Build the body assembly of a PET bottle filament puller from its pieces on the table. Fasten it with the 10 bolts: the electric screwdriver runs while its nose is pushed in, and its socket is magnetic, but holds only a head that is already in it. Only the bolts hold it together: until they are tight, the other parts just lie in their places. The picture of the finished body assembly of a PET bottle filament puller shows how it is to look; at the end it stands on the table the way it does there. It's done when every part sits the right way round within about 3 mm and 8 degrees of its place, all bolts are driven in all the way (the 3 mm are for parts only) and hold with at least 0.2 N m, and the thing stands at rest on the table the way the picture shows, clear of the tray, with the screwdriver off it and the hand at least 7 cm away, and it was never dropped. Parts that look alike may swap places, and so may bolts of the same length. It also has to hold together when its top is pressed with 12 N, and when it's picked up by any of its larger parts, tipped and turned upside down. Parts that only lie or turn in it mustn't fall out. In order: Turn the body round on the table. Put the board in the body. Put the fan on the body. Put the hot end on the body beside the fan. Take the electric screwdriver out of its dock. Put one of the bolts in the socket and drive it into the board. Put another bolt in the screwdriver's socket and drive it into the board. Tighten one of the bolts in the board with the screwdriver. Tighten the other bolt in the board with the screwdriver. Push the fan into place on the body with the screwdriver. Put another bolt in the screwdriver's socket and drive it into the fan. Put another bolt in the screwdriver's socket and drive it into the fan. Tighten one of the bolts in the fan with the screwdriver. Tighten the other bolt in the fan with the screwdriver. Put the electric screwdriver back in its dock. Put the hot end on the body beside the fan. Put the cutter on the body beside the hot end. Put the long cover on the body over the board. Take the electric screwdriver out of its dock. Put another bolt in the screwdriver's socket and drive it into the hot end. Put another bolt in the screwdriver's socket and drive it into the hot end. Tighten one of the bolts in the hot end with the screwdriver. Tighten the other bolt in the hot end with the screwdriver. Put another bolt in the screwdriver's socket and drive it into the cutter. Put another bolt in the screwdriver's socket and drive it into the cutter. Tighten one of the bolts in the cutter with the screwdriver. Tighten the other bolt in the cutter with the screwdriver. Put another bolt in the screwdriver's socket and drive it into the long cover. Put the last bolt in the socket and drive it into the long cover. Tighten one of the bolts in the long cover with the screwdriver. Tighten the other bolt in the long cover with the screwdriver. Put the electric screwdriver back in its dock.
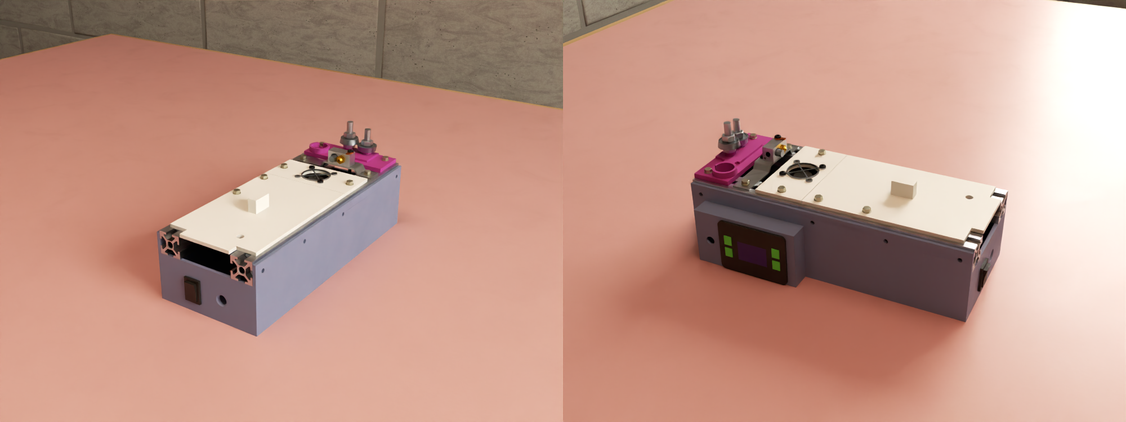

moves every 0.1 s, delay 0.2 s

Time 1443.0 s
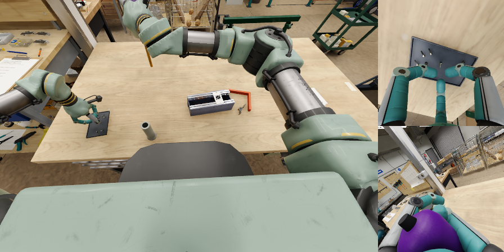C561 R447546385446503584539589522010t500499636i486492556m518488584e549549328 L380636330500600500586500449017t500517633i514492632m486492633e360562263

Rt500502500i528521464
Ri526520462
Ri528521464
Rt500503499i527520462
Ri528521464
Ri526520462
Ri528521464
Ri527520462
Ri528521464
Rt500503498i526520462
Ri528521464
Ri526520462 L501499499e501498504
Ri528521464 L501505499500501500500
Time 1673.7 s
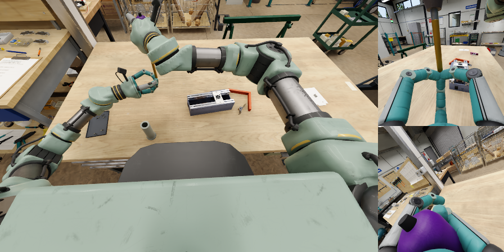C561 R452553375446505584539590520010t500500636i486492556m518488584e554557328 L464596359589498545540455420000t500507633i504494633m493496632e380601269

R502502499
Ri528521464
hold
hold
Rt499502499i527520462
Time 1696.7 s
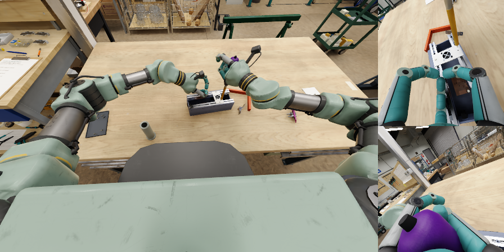C561 R527580369446503584538590522010t500500636i486492556m518488584e623571290 L520618364579559515524493403008t500512633i510494632m490494632e416576314

Ri528521464
Ri527520462
Ri528521464
Ri526521462
Ri528521464
Ri526521462
Ri528521464
Ri527521462
Ri528521464
Ri527520462
Ri528521464
Ri527520462
Rt499502500i528521464
Ri527520462
R499499499i528521464
R498500499i527520462
R497502499i528521464
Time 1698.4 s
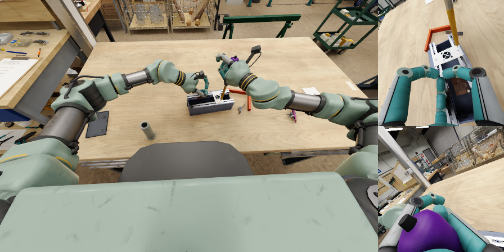C561 R527580369446503584538590522010t500499637i486492556m518488584e623571290 L520618364579559515524493403008t500512633i510494632m490494632e416576314

R497502499i526521462
R497502499t499503498i528521464
Ri526521462
R498500499i528521464
Ri526521462
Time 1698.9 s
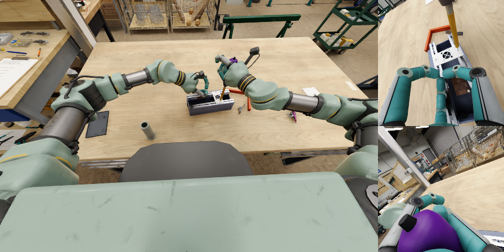C561 R527581369446503584538590522010t500499637i486492556m518488584e623572291 L520618364579559515524493403008t500512633i510494632m490494632e416576314

Ri528521464
Ri527520462
Ri528521464
Ri527520462
Ri528521464
Ri526520462
Ri528521464
Ri526520462
Ri528521464
Ri526521462
Ri528521464
Ri526521462
Ri528521464
Ri526520462
Ri528521464
Ri527520462
Ri528521464
Ri527520462
Rt499502499i528521464
Ri526520462
Ri528521464
Ri526521462
Ri528521464
Ri526521462
Ri528521464
Ri526520462
Ri528521464
Ri527520462
Ri528521464
Ri526520462
Ri528521464
Ri526520462
Ri528521464
Ri526520462
Ri528521464
R499499498i526520462
Ri528521464
R499500498i526520462
R499500498i528521464
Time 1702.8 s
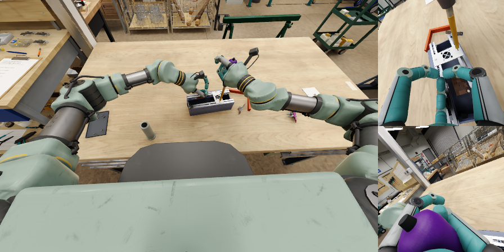C561 R527582369446503584538590522010t500500636i486492556m518488584e622573291 L520618364579559515524493403008t500512633i510494632m490494632e416576314

R499500499i526520462
R499500499i528521464
R499500499t499501498i526521462
Ri528521464
Ri526521462
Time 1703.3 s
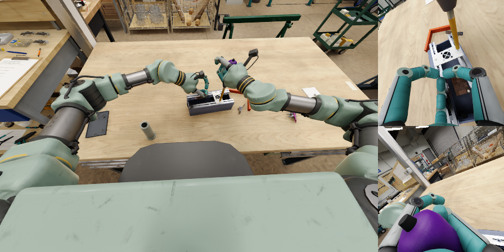C561 R527583369446503584538590522010t500500636i486492556m518488584e622573291 L520618364579559515524493403008t500512633i510494632m490494632e416576314

Ri528521464
Ri526520462
Rt499502500i528521464
Ri527520462
Ri528521464
Ri527520462
Ri528521464
Rt499503499i527520462
Ri528521464
Ri527520462
Ri528521464
Ri527520462
Ri528521464
Ri527520462
Ri528521464
Ri526520462
Ri528521464
Ri526520462
Ri528521464
Ri526520462
Ri528521464
Ri526520462
Ri528521464
Ri526520462
Ri528521464
Ri526520462
Ri528521464
Ri526520462
Ri528521464
Ri526520462
Ri528521464
Ri526520462
Ri528521464
Ri526520462
R499499499i528521464
Ri526520462
R499500498i528521464
Ri526520462
R500499498i528521464
R500499499i526520462
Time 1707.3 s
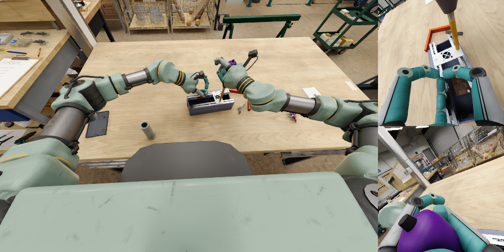C561 R527583369446503584538590522010t500500636i486492556m518488584e622574290 L520618364579559515524493403008t500512633i510494632m490494632e416576314

Ri528521464
R499500499i526520462
Ri528521464
R499500499i526520462
Ri528521464
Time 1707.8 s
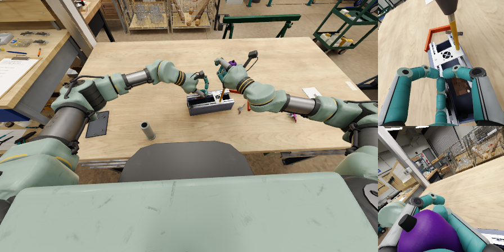C561 R527584369446503584538590522010t500500636i486492556m518488584e622574290 L520618364579559515524493403008t500512633i510494632m490494632e416576314

Rt499502500i526520462
Ri528521464
Ri526520462
Ri528521464
Ri526520462
Ri528521464
Rt499503498i526520462
Ri528521464
Ri526520462
Ri528521464
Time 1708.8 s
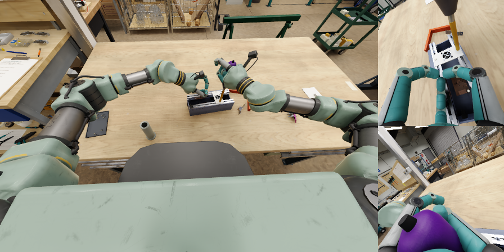C561 R527584369446504584539590521010t500499637i486492556m518488584e622574290 L520618364579559515524493403008t500512633i510494632m490494632e416576314

Ri526520462
Ri528521464
Ri526520462
Ri528521464
Ri526520462
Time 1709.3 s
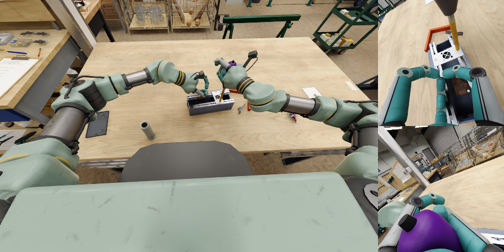C561 R527584369446504584539590521010t500500636i486492556m518488584e622574290 L520618364579559515524493403008t500512633i510494632m490494632e416576314

Ri528521464
Ri527520462
Ri528521464
Ri527520462
Ri528521464
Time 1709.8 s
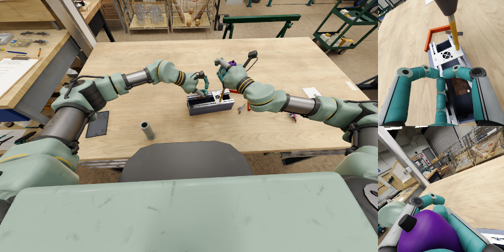C561 R527584369446504584539590521010t500500636i486492556m518488584e622574290 L520618364579559515524493403008t500512633i510494632m490494632e416576314

Ri527520462
Ri528521464
Ri527520462
Ri528521464
Ri527520462
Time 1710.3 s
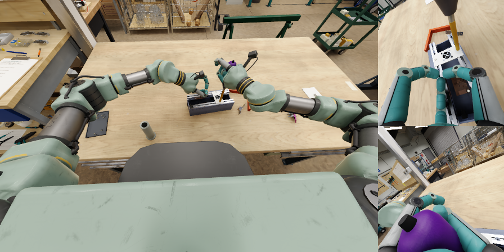C561 R527584369446504584539590521010t500500636i486492556m518488584e622574290 L520618364579559515524493403008t500512633i510494632m490494632e416576314

Ri528521464
Ri527520462
Ri528521464
Ri527520462
Ri528521464
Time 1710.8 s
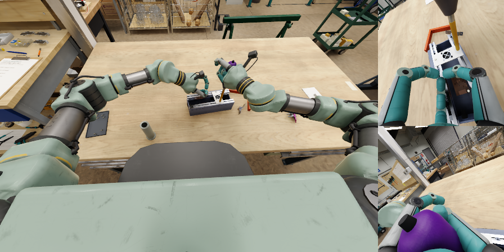C561 R527584369446504584539590521010t500500636i486492556m518488584e622574290 L520618364579559515524493403008t500512633i510494632m490494632e416576314

Ri527520462
Ri528521464
Ri527520462
R499498498i528521464
R500497498i527520462
R500496498i528521464
Ri527520462
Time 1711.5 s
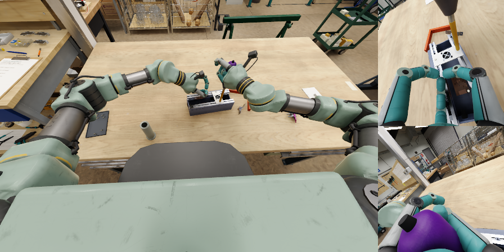C561 R527584369446504584539590521010t500500636i486492556m518488584e622574290 L520618364579559515524493403008t500512633i510494632m490494632e416576314

Ri528521464
Ri527520462
R499497499i528521464
R499499499i527520462
Ri528521464
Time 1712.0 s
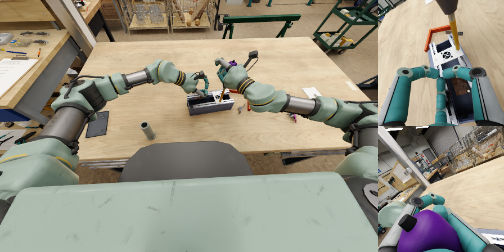C561 R527583369446503584538590522010t500500636i486492556m518488584e622574290 L520618364579559515524493403008t500512633i510494632m490494632e416576314

R499500499499500499500i526520462
Ri528521464
Ri526520462
Ri528521464
Ri526520462
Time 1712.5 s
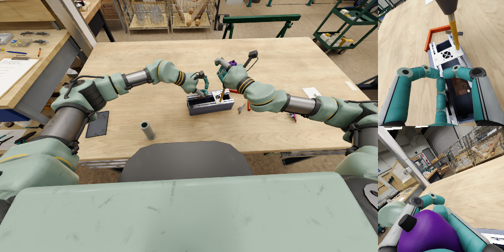C561 R527584369446504584539590521010t500500636i486492556m518488584e622574290 L520618364579559516524493403008t500512633i510494632m490494632e416576314

Ri528521464
Ri526520462
Ri528521464
Ri526520462
Ri528521464
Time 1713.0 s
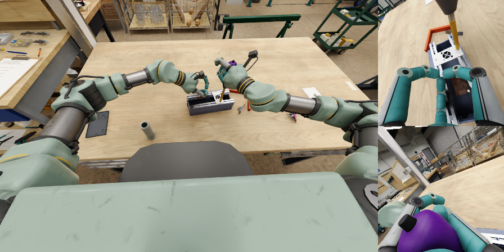C561 R527584369446504584539590521010t500500636i486492556m518488584e622574290 L520618364579559515524493403008t500512633i510494632m490494632e416576314

Ri526520462
Ri528521464
Ri526520462
Ri528521464
Ri527520462
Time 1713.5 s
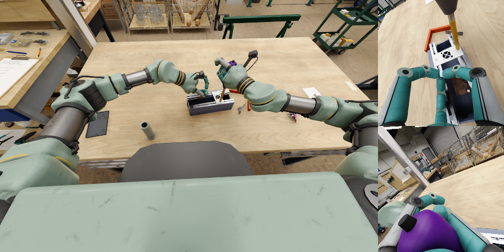C561 R527584369446504584539590521010t500500636i486492556m518488584e622574290 L520618364579559515524493403008t500512633i510494632m490494632e416576314

Ri528521464
Ri526520462
Ri528521464
Rt499502498i527520462
Ri528521464
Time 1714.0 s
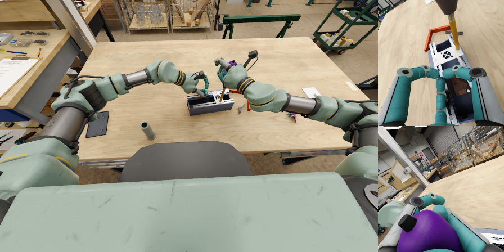C561 R527584369446504584539590521010t500500636i486492556m518488584e622573290 L520618364579559515524493403008t500512633i510494632m490494632e416576314

Ri527520462
Ri528521464
Ri527520462
Ri528521464
Rt499501500i527520462
Ri528521464
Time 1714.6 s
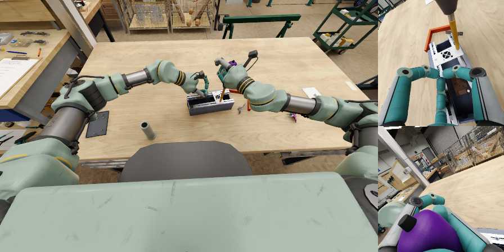C561 R527584369446504584539590521009t500500635i486492556m518488584e622574290 L520618364579559515524493403008t500512633i510494632m490494632e416576314

Ri527520462
Ri528521464
Ri527520462
Ri528521464
Rt499502500i527520462
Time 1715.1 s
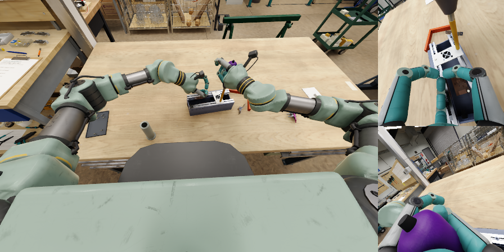C561 R527584369446504584539590521010t500499636i486492556m518488584e622573290 L520618364579559515524493403008t500512633i510494632m490494632e416576314

Ri528521464
Ri527520462
Ri528521464
R499498498t499503498i527520462
R499497498i528521464
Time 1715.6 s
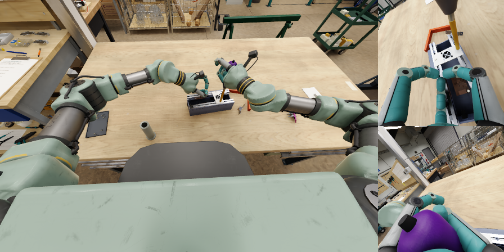C561 R527584369446504584539590521010t500499637i486492556m518488584e622573290 L520618364579559515524493403008t500512633i510494632m490494632e416576314

R499496498i527520462
Ri528521464
R499497499i527520462
Ri528521464
R499499499i527520462
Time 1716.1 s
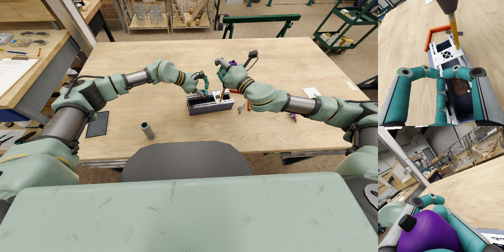C561 R527584369446504584539590521010t500499636i486492556m518488584e622574290 L520618364579559515524493403008t500512633i510494632m490494632e416576314

Ri528521464
R499500499t499503499i527520462
Ri528521464
Ri527520462
Ri528521464
Ri526520462
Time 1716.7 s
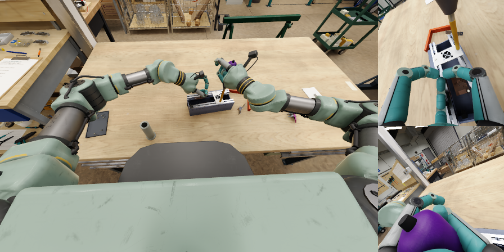C561 R527584369446504584539590521009t500500636i486492556m518488584e622574290 L520618364579559516524493403008t500512633i510494632m490494632e416576314

Ri528521464
Ri526520462
Ri528521464
Ri527520462
Ri528521464
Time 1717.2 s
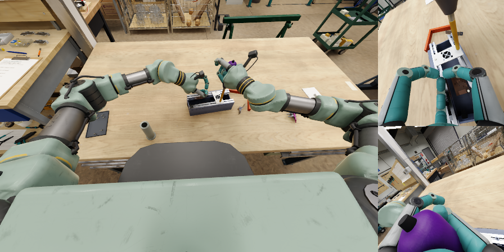C561 R527584369446504584539590521009t500500636i486492556m518488584e622574290 L520618364579559515524493403008t500512633i510494632m490494632e416576314

Ri527520462
Ri528521464
R499499498i527520462
Ri528521464
Ri527520462
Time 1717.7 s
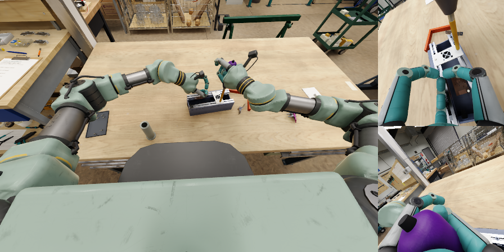C561 R527584369446504584539590521009t500500636i486492556m518488584e622573290 L520618364579559515524493403008t500512633i510494632m490494632e416576314

Ri528521464
Ri527520462
Ri528521464
Ri527520462
Ri528521464
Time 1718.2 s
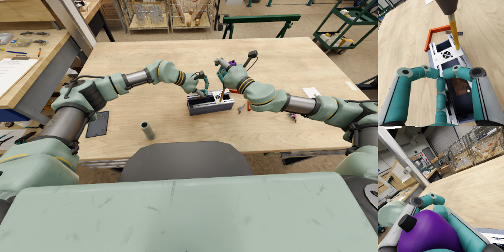C561 R527584369446504584539590521009t500500636i486492556m518488584e622574290 L520618364579559515524493403008t500512633i510494632m490494632e416576314

Ri527520462
Rt499502499i528521464
Ri527520462
Ri528521464
Ri527520462
Ri528521464
Ri527520462
Ri528521464
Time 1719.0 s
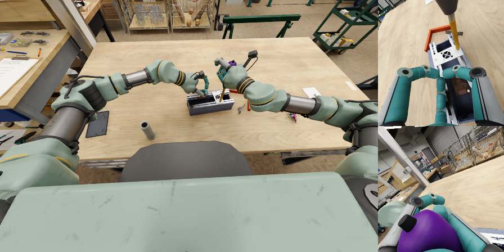C561 R527584369446504584539590521010t500500636i486492556m518488584e622573290 L520618364579559515524493403008t500512633i510494632m490494632e416576314

Ri527520462
Ri528521464
Ri527520462
Ri528521464
Ri527520462
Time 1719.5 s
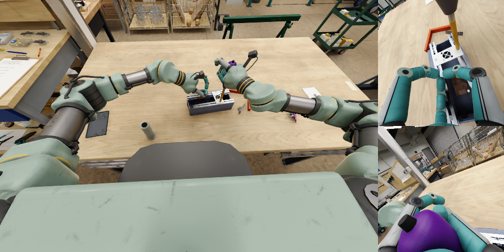C561 R527584369446504584539590521010t500500636i486492556m518488584e622573290 L520618364579559515524493403008t500512633i510494632m490494632e416576314

Ri528521464
Ri527520462
Ri528521464
Ri527520462
Ri528521464
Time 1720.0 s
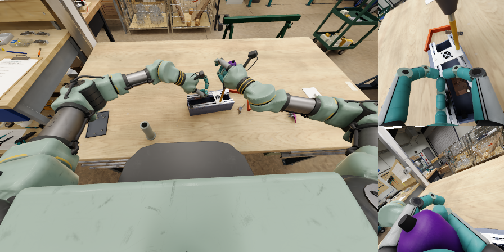C561 R527584369446504584539590521010t500500636i486492556m518488584e622573290 L520618364579559515524493403008t500512633i510494632m490494632e416576314

R499497499i527520462
Ri528521464
Ri527520462
Ri528521464
Rt499501499i527520462
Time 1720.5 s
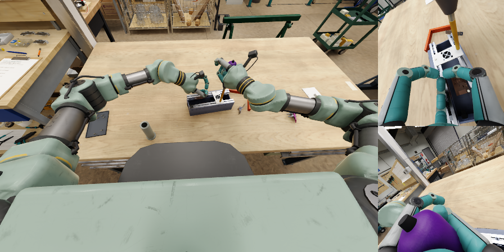C561 R527584369446504584539590521010t500500636i486492556m518488584e622574290 L520618364579559515524493403008t500512633i510494632m490494632e416576314

Ri528521464
R499498499i527520462
R499499499i528521464
Ri527520462
Rt499502499i528521464
Ri527520462
Ri528521464
Rt499503499i527520462
Ri528521464
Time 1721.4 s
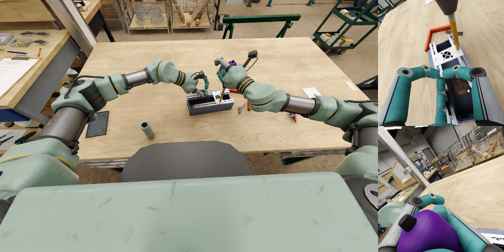C561 R527584369446504584539590521010t500499636i486492556m518488584e622574290 L520618364579559515524493403008t500512633i510494632m490494632e416576314

Ri526520462
Ri528521464
Ri526520462
Ri528521464
Ri527520462
Ri528521464
Ri526520462
Ri528521464
Ri527520462
Ri528521464
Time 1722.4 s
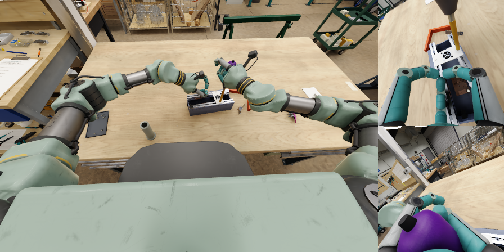C561 R527584369446504584539590521010t500500636i486492556m518488584e622574290 L520618364579559515524493403008t500512633i510494632m490494632e416576314

Ri526520462
Ri528521464
Ri527520462
Ri528521464
Ri526520462
